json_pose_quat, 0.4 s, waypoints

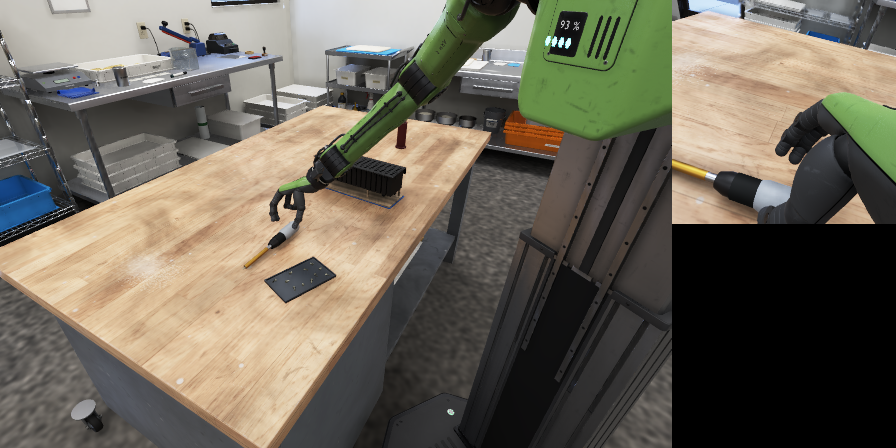R 283 -586 59, 35 19 -92, 55 -83 4, 52, tips 15 14 124, 24 80 125, 6 81 125, -10 40 66. Base. Camera 519 268 606, -35 -77 -54, -91 42 0
{"arm": {"position": [0.283, -0.586, 0.059], "rotation": [0.041, -0.936, -0.286, -0.202], "gripper": 0.052, "thumb": [0.015, 0.014, 0.124], "index": [0.024, 0.080, 0.125], "middle": [0.006, 0.081, 0.125], "ring": [-0.010, 0.040, 0.066]}, "base": [0.000, 0.000, 0.000]}

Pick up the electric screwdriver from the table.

{"arm": {"position": [0.283, -0.586, 0.022], "rotation": [0.025, -0.937, -0.280, -0.209], "thumb": [0.015, 0.013, 0.124], "middle": [0.006, 0.080, 0.125]}}
